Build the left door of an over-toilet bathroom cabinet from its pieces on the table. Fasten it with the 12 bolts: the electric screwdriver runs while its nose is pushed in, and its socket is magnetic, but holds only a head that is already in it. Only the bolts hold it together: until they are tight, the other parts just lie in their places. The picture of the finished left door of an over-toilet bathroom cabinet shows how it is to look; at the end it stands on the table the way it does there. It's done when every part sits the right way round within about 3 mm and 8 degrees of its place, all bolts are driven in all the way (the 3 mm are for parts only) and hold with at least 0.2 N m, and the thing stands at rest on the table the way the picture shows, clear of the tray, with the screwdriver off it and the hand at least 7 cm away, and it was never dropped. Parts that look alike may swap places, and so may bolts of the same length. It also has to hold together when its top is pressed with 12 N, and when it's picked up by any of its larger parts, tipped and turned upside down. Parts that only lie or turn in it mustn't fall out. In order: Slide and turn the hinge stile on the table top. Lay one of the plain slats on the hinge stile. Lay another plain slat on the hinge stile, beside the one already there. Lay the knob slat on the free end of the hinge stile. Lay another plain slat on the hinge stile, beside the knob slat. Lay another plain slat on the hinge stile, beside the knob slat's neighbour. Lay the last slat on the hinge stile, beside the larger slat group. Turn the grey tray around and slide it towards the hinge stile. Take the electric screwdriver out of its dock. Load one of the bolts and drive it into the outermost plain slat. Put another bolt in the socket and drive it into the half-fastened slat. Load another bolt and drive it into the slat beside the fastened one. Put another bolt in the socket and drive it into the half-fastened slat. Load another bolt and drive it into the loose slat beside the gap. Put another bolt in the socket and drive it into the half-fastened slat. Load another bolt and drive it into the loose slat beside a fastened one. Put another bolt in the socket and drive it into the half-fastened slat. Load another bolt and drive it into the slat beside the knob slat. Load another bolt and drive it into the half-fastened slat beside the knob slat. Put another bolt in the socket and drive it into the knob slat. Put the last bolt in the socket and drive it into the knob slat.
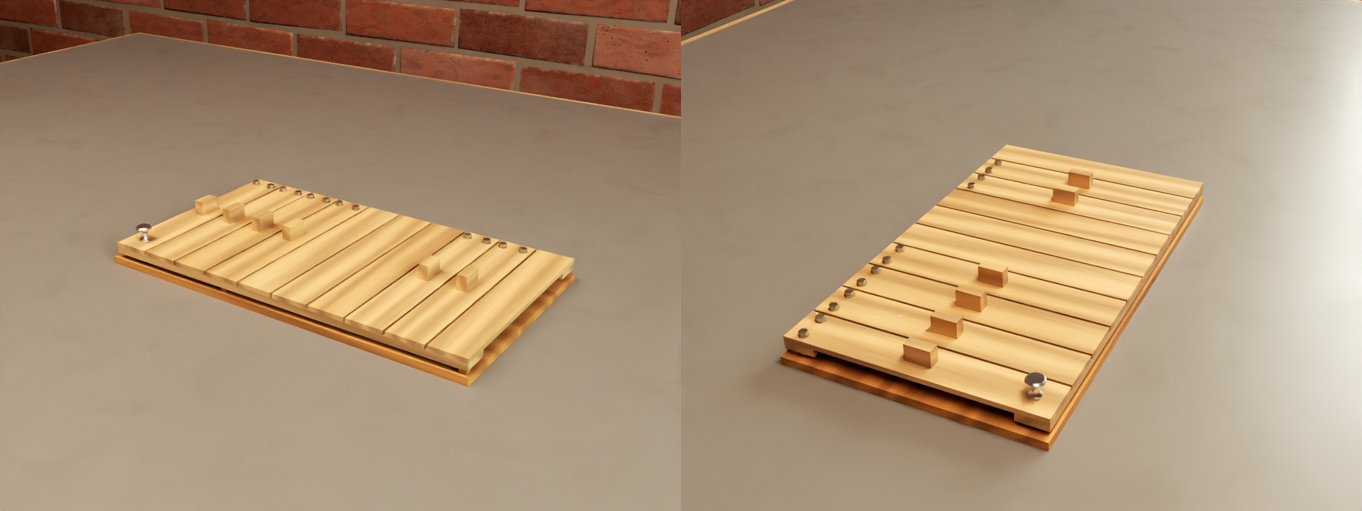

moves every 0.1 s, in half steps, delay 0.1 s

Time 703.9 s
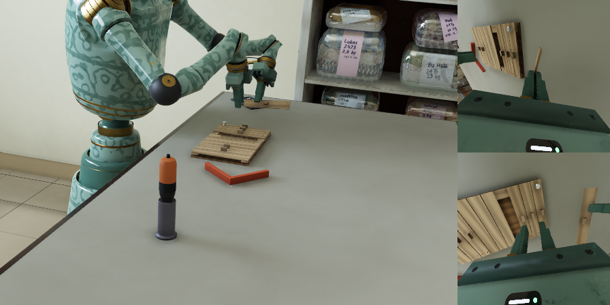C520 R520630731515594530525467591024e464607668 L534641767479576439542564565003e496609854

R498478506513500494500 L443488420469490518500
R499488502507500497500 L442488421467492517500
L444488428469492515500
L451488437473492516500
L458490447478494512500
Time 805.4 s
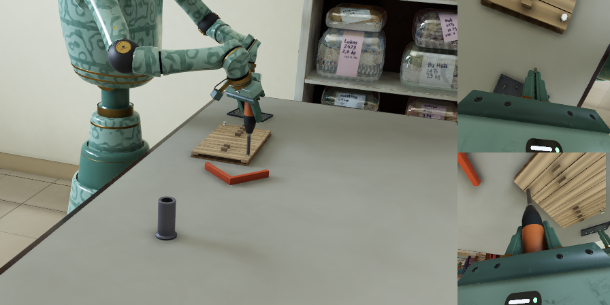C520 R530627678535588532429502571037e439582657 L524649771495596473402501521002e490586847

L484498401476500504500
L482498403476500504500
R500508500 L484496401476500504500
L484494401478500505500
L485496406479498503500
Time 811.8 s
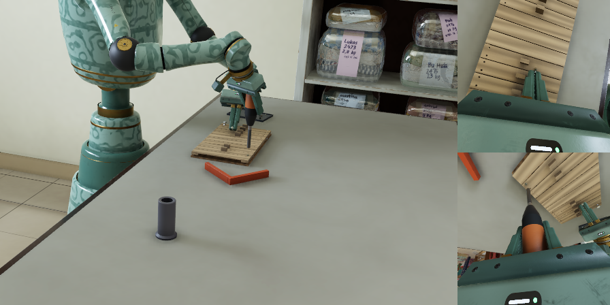C520 R530621680534588535430499571037e440580655 L516653727489581442402501520002e485594820

R494486587528508509500 L501472539496490499500
R494486594531508511500 L504482555494486501500
R495486595531510511500 L503492564494482501500
R497490596531510511500 L505498570493480500500
R499492597531510511500 L507500569493480500500
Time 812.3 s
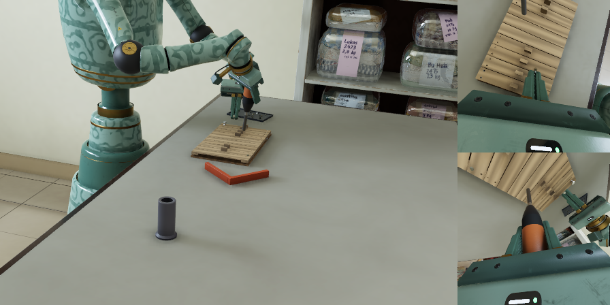C520 R529617703530579553437475574037e442583660 L517647738495579438400501509002e483595834

R499490597533510512500 L508500568492480502500
R500486598533510512500e507528545 L510500566492482502500
R500484595531510511500 L508500565493482500500
R501484594529510510500 L507500562494484498500
R499492583524508506500 L505502551494486498500
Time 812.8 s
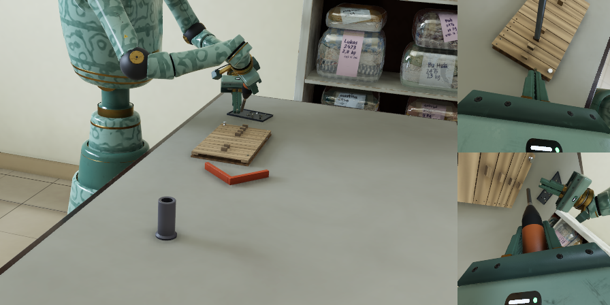C520 R530615731529562573449446567037e445591674 L520647757508574433401501490002e473594854

R497506567517506506500 L503504540496488499500
R495516547509504504500 L501502532497490501500
R495518530 L500500526497492501500
R496514514 L501500517
R497504505 L498500506498498499500
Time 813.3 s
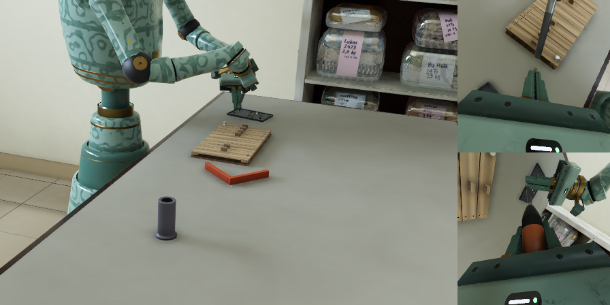C520 R529618745530555578454437562037e445595681 L521647767514571431402500480002e469593861

hold
hold
hold
hold
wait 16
L500498500502500501509
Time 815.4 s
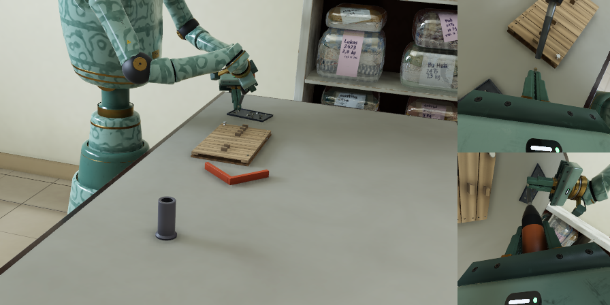C520 R529618746530555578454437562037e444595681 L521647767515571431402501480002e469593861

L501492496508500503500
L502488494512500503500
L503486492517500504500
L504486491517500504500e517504478
L505484489512500500500e500516471
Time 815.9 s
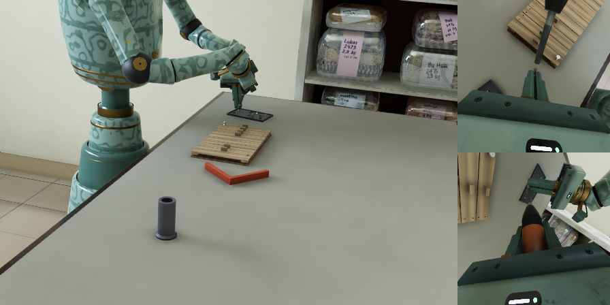C520 R529618746530555578454437562037e444595681 L522645766513578438402500480002e472592859

L502484489507500500500e486524470
L501486491e484522473
L503486488e486518474
L503484485e486516474
L501484484491500499509e480516480
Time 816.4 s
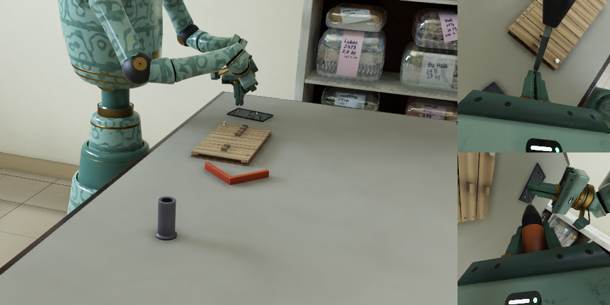C520 R529617745530555578454437562037e445595681 L522642764512581443402501480003e470597852

L500488486476500496500
L500490488471500493500
L502494494480500494500
R497502505502500501500 L502496494
L501494496
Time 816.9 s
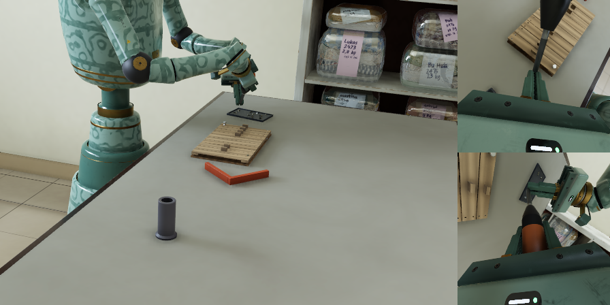C520 R529617745530555578453437562037e445595681 L523641762514572432402500480003e464600851

R500498500500500500500 L500498500500500500500
hold
R499500502
hold
hold
L498496499
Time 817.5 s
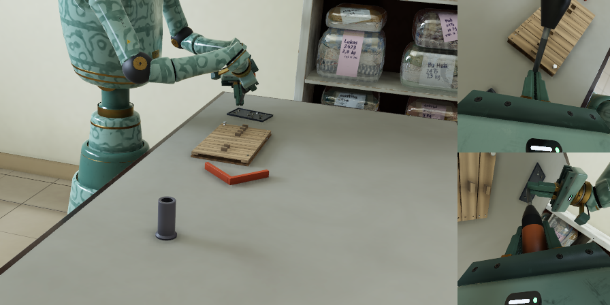C520 R529617745530555578453437562037e445595680 L523642762514572432402500480003e464600851

hold
hold
hold
L500496500498500499509
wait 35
L498498499500500500514
R499498497 L498498499500500500507
R502492494
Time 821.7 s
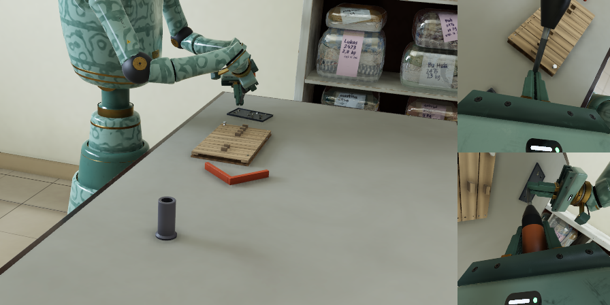C520 R529617745530555578454437562037e445595680 L523641762514572432402501480015e464600851

R503488492 L498498506
R503488492 L498492511
R502484487 L498484518
R503478478 L499478523503502499500
R504478464495498497500 L506484523508508498500
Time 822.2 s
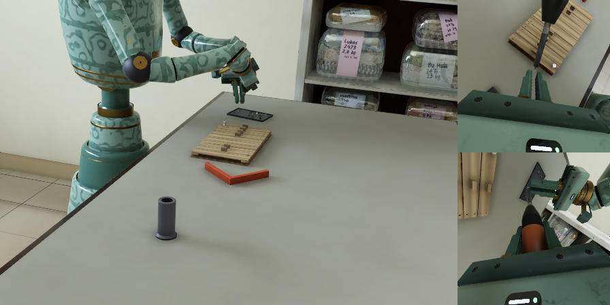C520 R530615742530555578454437562037e445593678 L522639765514572432402501480009e464598854

R504482450489496495500 L516494520516514498500
R503490433480494494500 L522502521523518498500
R501498422474490492500 L525508524527522499500
R500502416471490490500 L527510525528524497500
R499506413469490489500 L529514526529524495500
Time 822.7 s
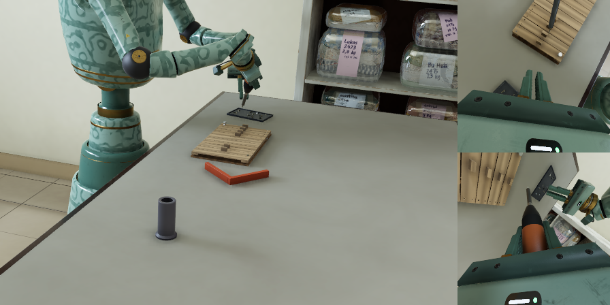C520 R531612726529566570447451569037e446587668 L527639771506583445400505496009e476593853

R499506413469490489500 L527516527529524495500
R499506413469490489500 L527516527530522498500
R501506410469490489500e493482474 L529520529530522498500
R501506407469490489500 L529524529529524495500
R502504408469490489500 L528528530529524495500
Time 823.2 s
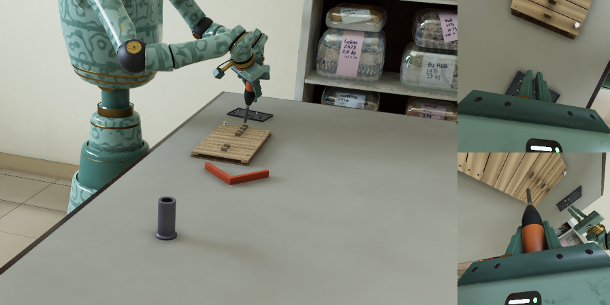C520 R531614704530579553437475574037e445582660 L534644777500594466402506517009e485589848

R502504413471490490500 L529530529529524495500
R501510425474492492500 L526530526527522496500
R502516442480494494500 L522528521524518496500
R500522467488496497500 L517524518518514498500
R498528489 L513518513514510497500
